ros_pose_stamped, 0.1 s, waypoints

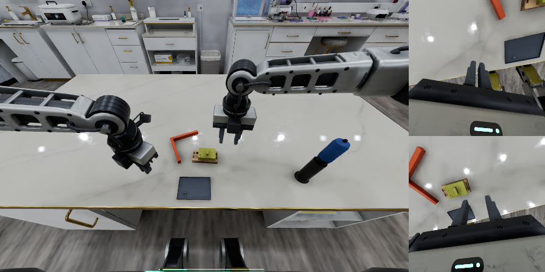R 412 -81 894, 1 0 -100, -11 -99 0, 38. L 326 181 860, 0 0 -100, -44 -90 0, 7. Base. Head 0 48. Camera 119 0 1238, 67 0 -74, 0 -100 0
right_pose: {position: {x: 0.4121, y: -0.0808, z: 0.8939}, orientation: {x: -0.999, y: 0.053, z: -0.003, w: 0.002}}
right_gripper: {position: 0.0377}
left_pose: {position: {x: 0.3260, y: 0.1811, z: 0.8597}, orientation: {x: 0.974, y: -0.228, z: 0.000, w: 0.000}}
left_gripper: {position: 0.0071}
base: {forward: 0.0000, left: 0.0000, turn_left: 0.000}
head: {pan: -0.001, tilt: 0.837}

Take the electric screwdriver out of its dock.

right_pose: {position: {x: 0.3871, y: -0.1726, z: 0.9607}, orientation: {x: -0.997, y: 0.080, z: 0.001, w: 0.001}}
right_gripper: {position: 0.0545}
left_pose: {position: {x: 0.3087, y: 0.1133, z: 0.8417}, orientation: {x: 0.916, y: -0.400, z: 0.001, w: 0.002}}
left_gripper: {position: 0.0086}
base: {forward: 0.0008, left: 0.0000, turn_left: 0.000}
head: {pan: -0.001, tilt: 0.835}
